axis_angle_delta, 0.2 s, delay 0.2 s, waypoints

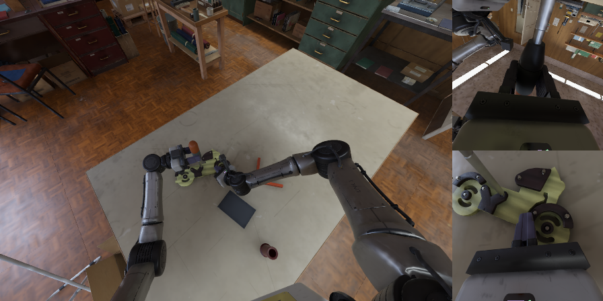R 493 -52 31, 70 39 -60, 48 -88 0, 0. L 537 24 163, 0 -100 2, 100 0 0, 35. Base. Head -16 62. Camera 223 -18 738, 45 -13 -88, -27 -96 0

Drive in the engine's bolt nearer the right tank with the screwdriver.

right position: -0.3 -0.1 -1.1; rotation: -0.51 0.85 -0.09 1.1; gripper: 0.0
left position: -0.1 0.0 -0.4; rotation: 0.72 0.11 -0.69 0.5; gripper: 0.0
base: 0.0 0.0 0.0
head: -0.4 0.0
